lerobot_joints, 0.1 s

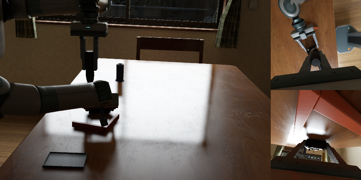R joints 60 45 -77 94 124 -54 106, 573 -83 21, -13 84 -53, -99 -16 0, 88. L joints 95 5 -83 94 -85 97 -2, 536 -92 189, 1 1 -100, -100 3 -1, 31. Torso joints 610. Base. Camera 748 -1251 490, -3 95 -31, 100 5 4
{"right_j1.pos": 60.3, "right_j2.pos": 45.5, "right_j3.pos": -76.6, "right_j4.pos": 93.9, "right_j5.pos": 124.2, "right_j6.pos": -54.1, "right_j7.pos": 105.7, "right_grip.pos": 69, "left_j1.pos": 95.1, "left_j2.pos": 4.6, "left_j3.pos": -83.2, "left_j4.pos": 94.1, "left_j5.pos": -84.6, "left_j6.pos": 97.3, "left_j7.pos": -1.5, "left_grip.pos": 25, "t1.pos": 609.8, "forward.pos": 0.0, "left.pos": 0.0, "turn_left.pos": 0.0}

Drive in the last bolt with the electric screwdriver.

{"right_j1.pos": 60.4, "right_j2.pos": 45.5, "right_j3.pos": -76.7, "right_j4.pos": 94.0, "right_j5.pos": 124.1, "right_j6.pos": -54.0, "right_j7.pos": 105.9, "right_grip.pos": 37, "left_j1.pos": 95.0, "left_j2.pos": 4.6, "left_j3.pos": -83.3, "left_j4.pos": 94.1, "left_j5.pos": -84.8, "left_j6.pos": 97.3, "left_j7.pos": -1.6, "left_grip.pos": 17, "t1.pos": 609.9, "forward.pos": 0.0, "left.pos": 0.0, "turn_left.pos": 0.0}
